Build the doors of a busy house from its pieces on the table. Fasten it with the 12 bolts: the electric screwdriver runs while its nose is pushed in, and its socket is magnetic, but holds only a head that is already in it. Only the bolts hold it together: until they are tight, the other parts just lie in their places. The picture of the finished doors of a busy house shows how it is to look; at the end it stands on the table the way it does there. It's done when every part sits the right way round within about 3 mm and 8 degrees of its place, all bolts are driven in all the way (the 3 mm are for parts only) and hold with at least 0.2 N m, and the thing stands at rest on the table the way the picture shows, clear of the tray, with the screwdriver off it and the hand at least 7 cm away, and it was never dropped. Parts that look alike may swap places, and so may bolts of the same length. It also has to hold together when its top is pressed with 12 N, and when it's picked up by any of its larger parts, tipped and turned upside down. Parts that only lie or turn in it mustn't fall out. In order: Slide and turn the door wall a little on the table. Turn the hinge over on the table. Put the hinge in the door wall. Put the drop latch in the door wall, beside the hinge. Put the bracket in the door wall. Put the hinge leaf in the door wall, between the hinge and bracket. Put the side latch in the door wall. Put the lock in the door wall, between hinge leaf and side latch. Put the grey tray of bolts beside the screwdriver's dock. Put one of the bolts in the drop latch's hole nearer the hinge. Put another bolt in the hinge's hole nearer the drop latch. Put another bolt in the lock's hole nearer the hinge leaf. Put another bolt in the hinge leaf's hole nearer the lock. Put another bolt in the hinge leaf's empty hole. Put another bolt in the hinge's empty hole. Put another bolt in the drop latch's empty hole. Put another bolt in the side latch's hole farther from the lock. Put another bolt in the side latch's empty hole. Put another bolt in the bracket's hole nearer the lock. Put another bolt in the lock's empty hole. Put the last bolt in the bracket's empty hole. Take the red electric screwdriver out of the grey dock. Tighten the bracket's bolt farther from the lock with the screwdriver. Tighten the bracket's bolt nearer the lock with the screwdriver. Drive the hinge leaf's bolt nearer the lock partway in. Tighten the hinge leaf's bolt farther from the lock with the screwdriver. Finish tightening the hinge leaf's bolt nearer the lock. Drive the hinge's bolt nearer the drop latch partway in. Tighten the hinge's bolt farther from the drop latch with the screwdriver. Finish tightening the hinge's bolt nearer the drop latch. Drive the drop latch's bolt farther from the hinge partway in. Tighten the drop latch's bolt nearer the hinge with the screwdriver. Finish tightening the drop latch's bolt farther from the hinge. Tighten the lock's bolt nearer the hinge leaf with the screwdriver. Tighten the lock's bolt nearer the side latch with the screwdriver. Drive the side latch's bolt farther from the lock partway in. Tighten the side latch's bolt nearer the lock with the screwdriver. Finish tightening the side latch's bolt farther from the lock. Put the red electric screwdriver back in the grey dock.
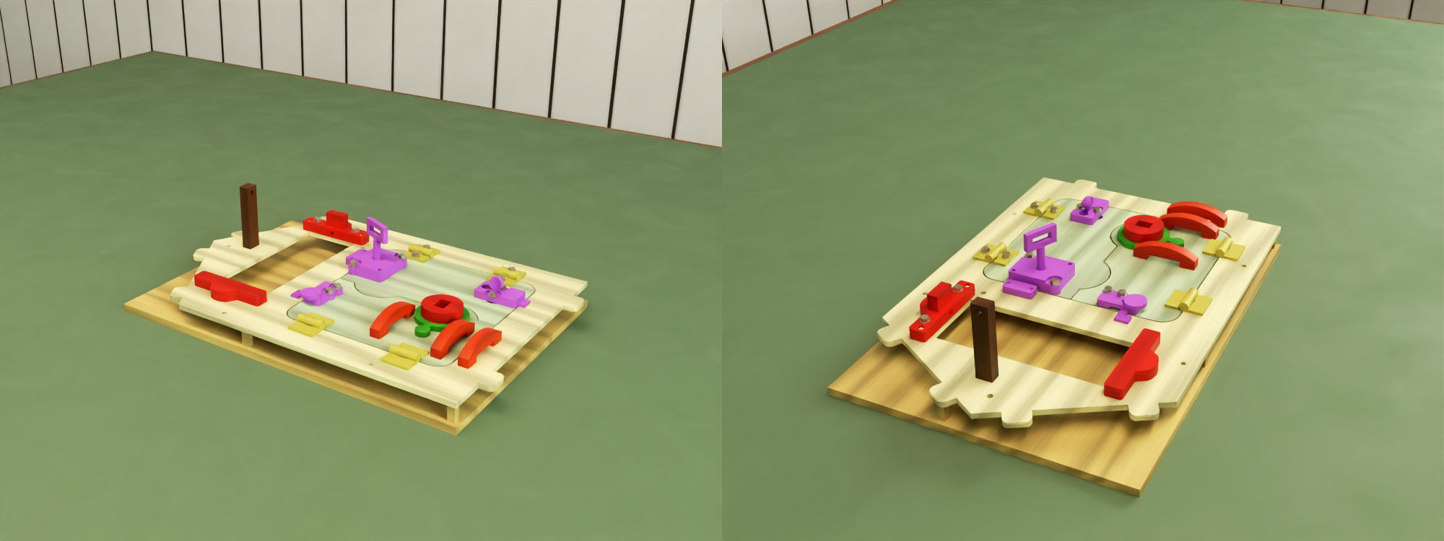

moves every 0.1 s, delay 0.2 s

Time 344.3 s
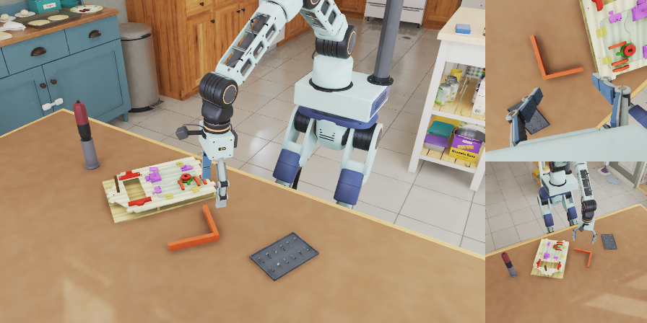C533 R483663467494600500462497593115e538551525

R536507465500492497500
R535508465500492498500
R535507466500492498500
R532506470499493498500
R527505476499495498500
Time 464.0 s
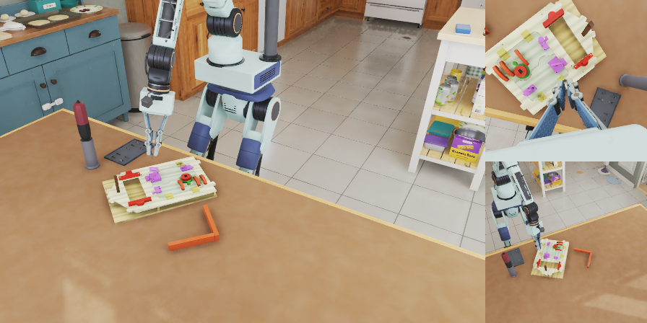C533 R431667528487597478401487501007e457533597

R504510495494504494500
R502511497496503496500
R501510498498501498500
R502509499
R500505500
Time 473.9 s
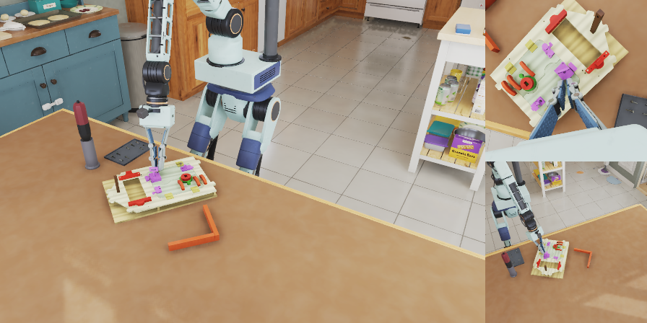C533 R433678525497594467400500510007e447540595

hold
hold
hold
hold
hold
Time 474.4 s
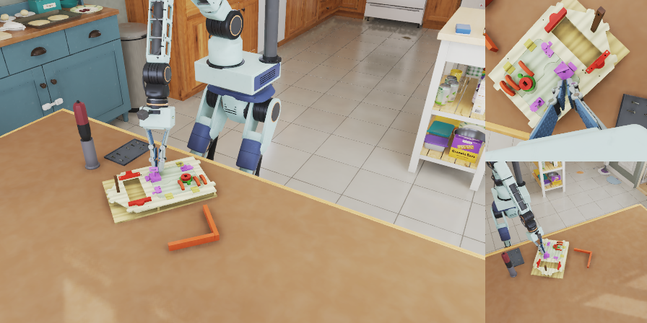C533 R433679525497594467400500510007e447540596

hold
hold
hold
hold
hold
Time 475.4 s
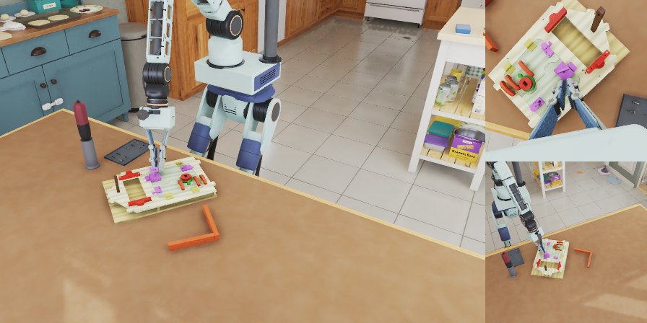C533 R433679525497594467400500510007e447540596

hold
hold
hold
hold
hold
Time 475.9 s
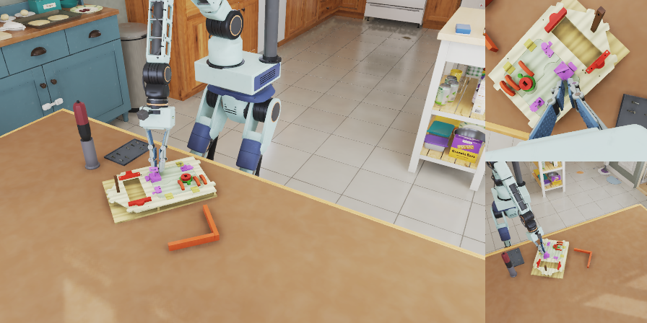C533 R433679525497594467400500510009e447540596

hold
hold
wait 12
R500498500
R500491500e501492501
R500483500e500483500
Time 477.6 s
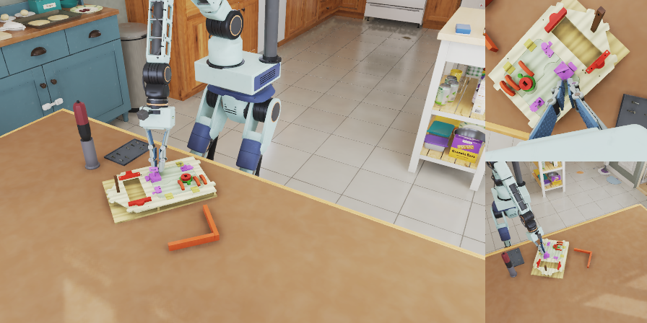C533 R433678525497594467400500510009e447540596

R500478500e500477499
R500479500e500478499
R500483500e499483500
R500492500
R500498500
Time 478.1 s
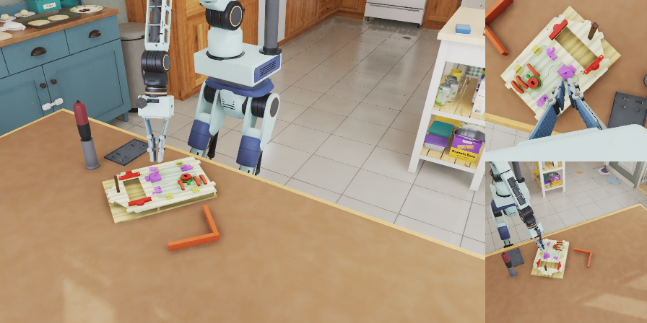C533 R433669525497594467400500510010e447531596

hold
hold
hold
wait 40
R500496500
R500491500500500499531
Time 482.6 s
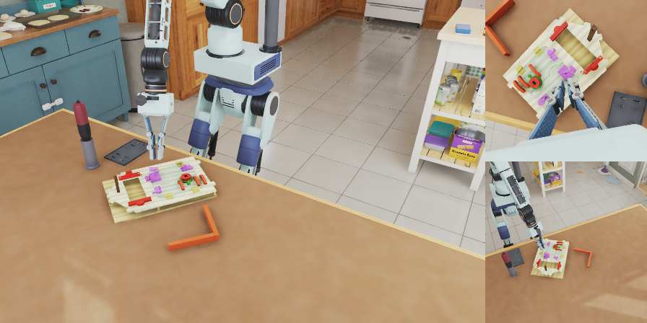C533 R433667525497594467400500510010e447529596

R498487502501502497500
R496486503502505494500
R495489505504507491500
R494491508505509489500
R493493509506511487500
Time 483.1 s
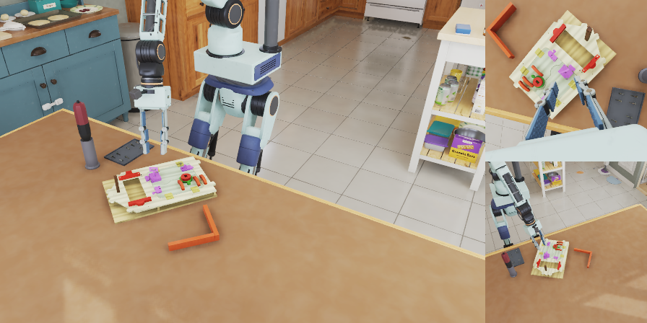C533 R432662526501595469401506515040e445527600

R493494509506511487500
R493495509506511488500e487505504
R493495509507511488500
R493496509507511488500
R492498510507512488500
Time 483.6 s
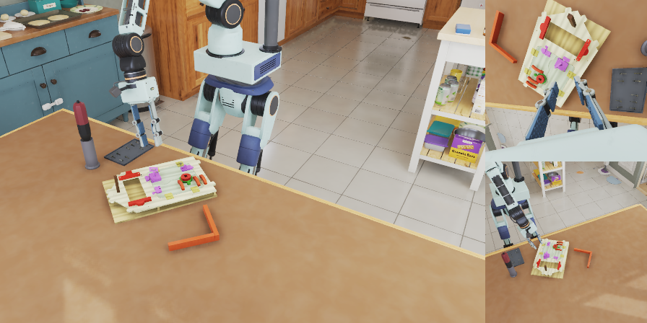C533 R428657531520596480412526539041e435530606

R492498511506512489500
R492499511506512489500
R492499510507513489500
R493499510507513489500
R493499511507513490500
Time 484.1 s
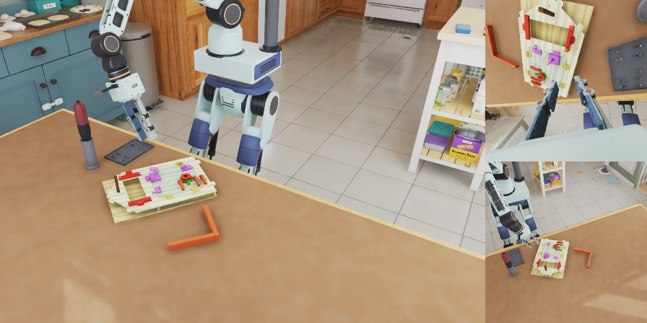C533 R423656536535593485428537559040e429534607

R492500512507513490500
R492500511507513490500
R492500511506513490500
R493501512506513491500
R493502513506513491500
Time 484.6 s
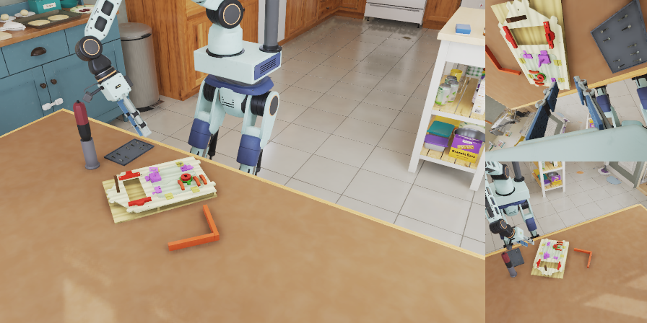C533 R419656542549586486454539580040e423539608

R492502512506513490500
R492502512506513490500
R492504513506514490500
R492504513506514491500
R492504513505514491500
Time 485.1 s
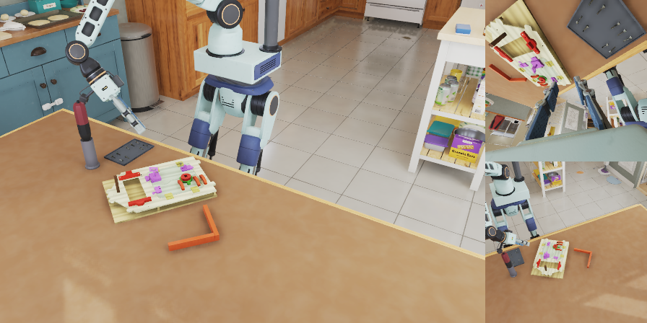C533 R414657549561577482486533593040e416545612

R492503513505514490500
R491504514505514490500
R492505513504514490500
R492506514503514490500
R492507515503514490500
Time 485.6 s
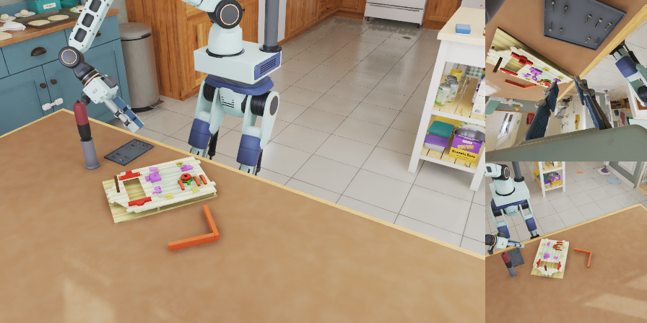C533 R410660556567569473514525596040e411549617

R492508515503514489500
R493509515502514489500
R493510515501513489500
R492512515501513489500
R492514514500513489500
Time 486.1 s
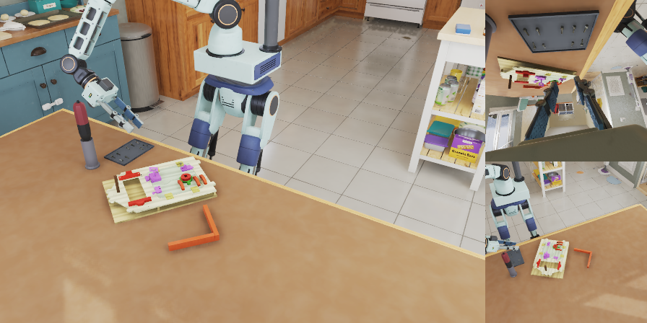C533 R405664564571556457543514589040e404556625

R493516514499512489500
R494517512499510490500
R495517509500508492500
R497517506500506494500
R499516504500504496500
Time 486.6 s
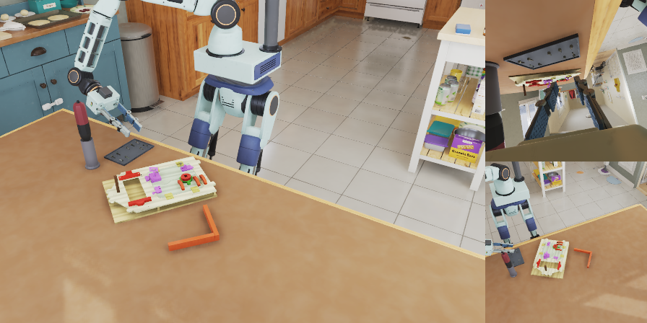C533 R401672572570542442563503578040e397569635

R499513502
R500510500
hold
R500502500
R500500500
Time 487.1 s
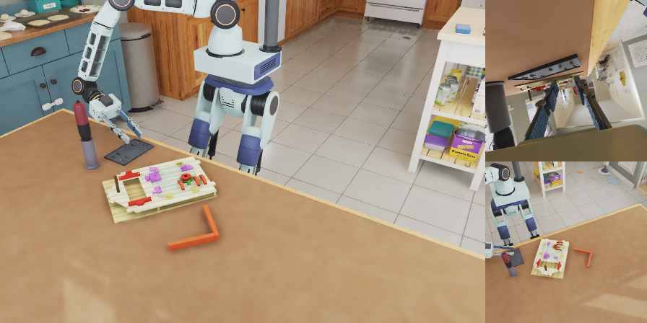C533 R401679573569538438567500575040e395578637

hold
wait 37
R500500500499500500470
R501502500
R502504500500499500500
R503504499500498500500
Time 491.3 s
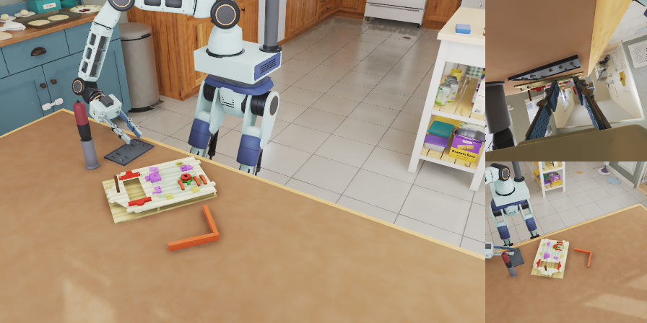C533 R401680573569538438567501575029e395578637

R503504499500498500500
R503504499500498500500
R503504499500498500500
R503504499
R502504499500499500500
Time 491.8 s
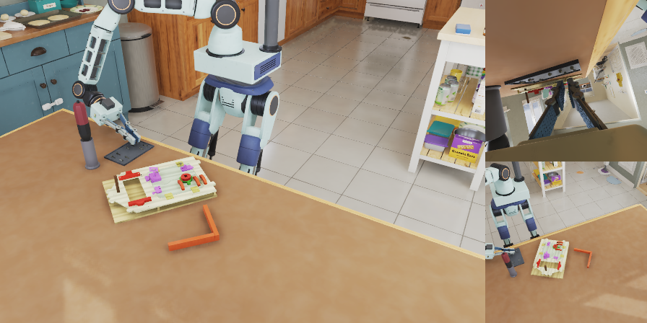C533 R403682573571538441564501577010e395581635

R503504499500498500500
R503505499
R503504499
R503504498
R503504498
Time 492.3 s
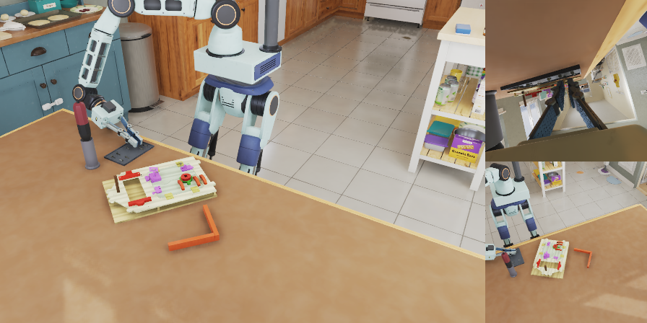C533 R404684572572538442562501578010e395582634

R503504498
hold
hold
hold
hold
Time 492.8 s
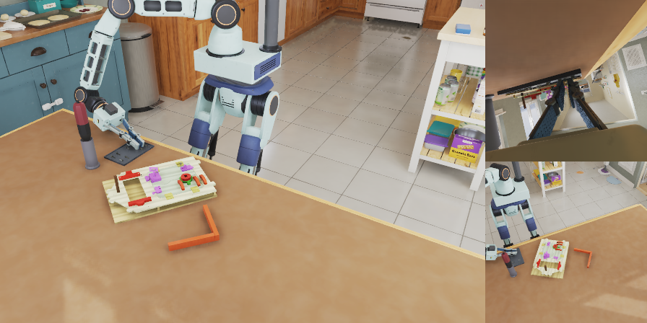C533 R405686571572538442562501578010e395584634

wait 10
R501501500
hold
R501501499
R501501499
R501502499
hold
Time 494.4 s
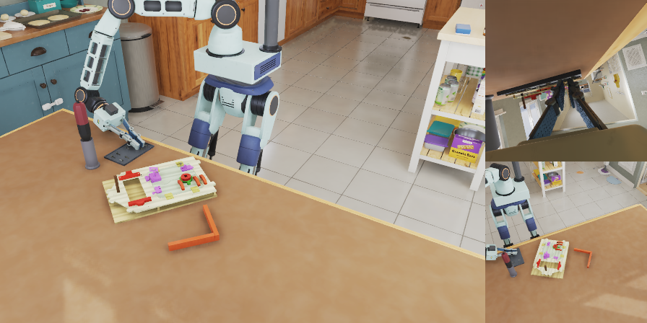C533 R406686571572538442562501578010e395584634

R501502499
hold
R501501500500500500496
hold
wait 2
R500502500
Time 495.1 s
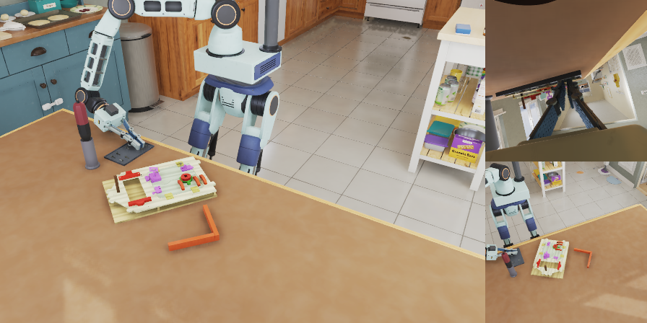C533 R406686571572538442562501578007e395584634

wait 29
R500501500
R500497500
R501492499500500501500
R502486497499499504500
R504483495498497508500
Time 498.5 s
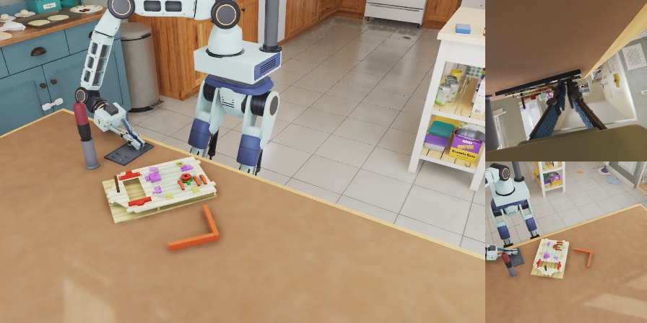C533 R406686571572538442562501578007e395584634

R505483492496496512500
R506485490494495515500
R506487489494494516500
R506489488495493516500
R506491488495493515500
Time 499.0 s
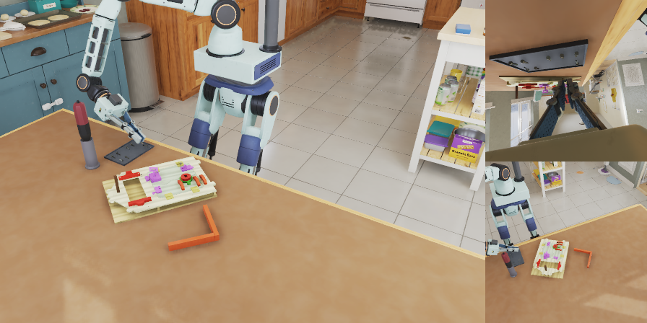C533 R409677567567548443555519581007e397569634

R507492488495493515500
R507492489495492516500
R506492489496492516500
R505493488496492516500
R506494488496491515500
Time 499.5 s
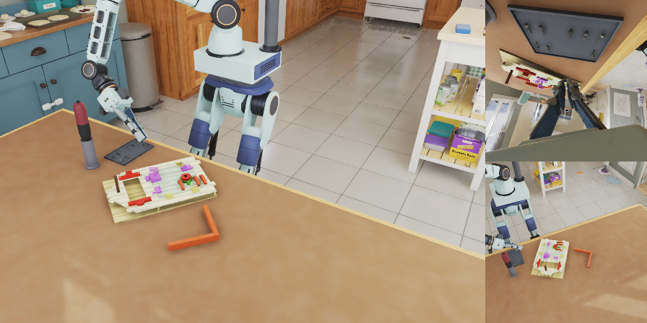C533 R413672560557563447532542585007e404553631

R506495488497491515500
R506496488497490515500
R507496489497490515500
R506495489498490515500
R506495488498490515500
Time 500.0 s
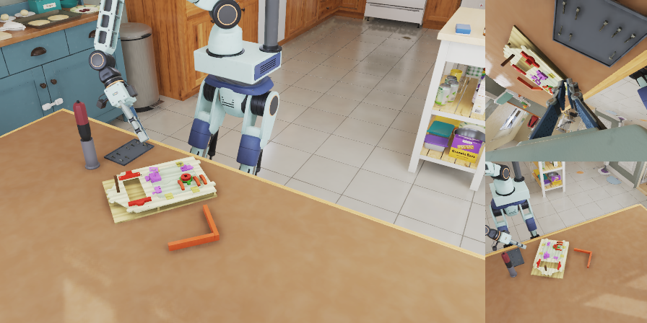C533 R416669554547574451505553585007e409545628

R507497488498489514500
R507498489499489514500
R506498489500489514500
R508498488500489514500
R507498488500488514500
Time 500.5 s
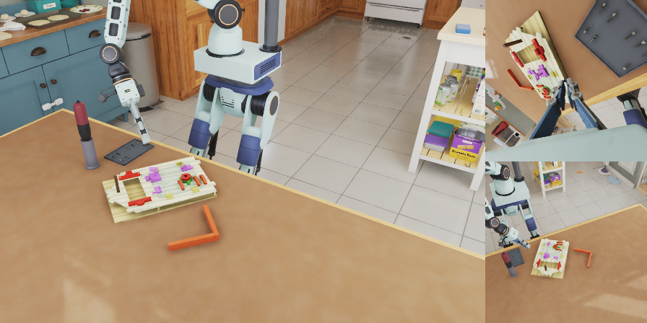C533 R420667547534583457473553581007e417537623

R507498489500488514500
R507499489501488514500
R507499488501488513500
R507500487502488513500
R507500488502488513500
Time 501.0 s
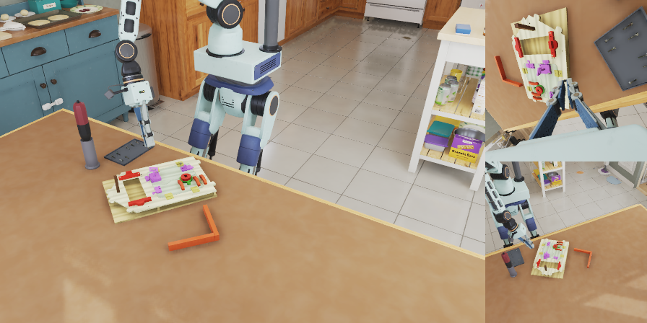C533 R424666541520591463443541571006e427531614

R507500488503487513500
R507502488503487513500
R508503487503487513500
R507505488504487512500
R506506489504488512500
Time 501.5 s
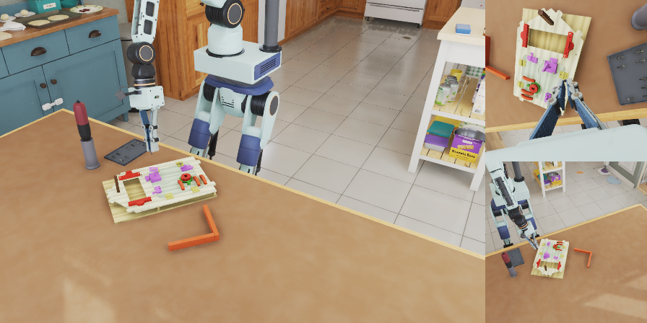C533 R428667534506595471419522555007e441528602

R505506491504490510500
R505506492503492508500
R503508494503494506500
R502510496502496504500
R501510498501498503500
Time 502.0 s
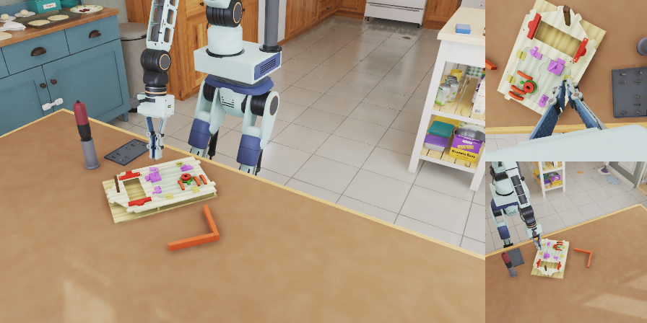C533 R432671529493597477407502538007e458530589

R500509500
hold
R500502500
hold
hold
